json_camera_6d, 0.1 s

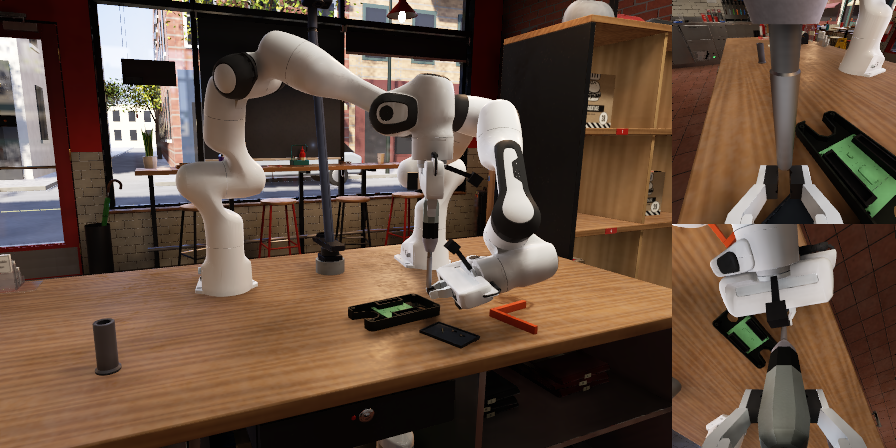R 209 -33 1001, 1 98 18, -13 18 -97, 33. L 223 156 1036, -96 27 1, -4 -18 98, 10. Camera 451, 0 -98 -18
{"right": {"position": [0.209, -0.033, 1.001], "rotation": [0.992, 0.015, -0.127, -0.128, 0.182, -0.975], "gripper": 0.033}, "left": {"position": [0.223, 0.156, 1.036], "rotation": [-0.270, -0.945, -0.185, -0.037, -0.182, 0.983], "gripper": 0.010}}

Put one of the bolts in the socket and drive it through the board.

{"right": {"position": [0.209, -0.040, 0.999], "rotation": [0.992, 0.014, -0.127, -0.128, 0.182, -0.975], "gripper": 0.000}, "left": {"position": [0.229, 0.155, 1.035], "rotation": [-0.270, -0.945, -0.185, -0.037, -0.182, 0.983], "gripper": 0.010}}
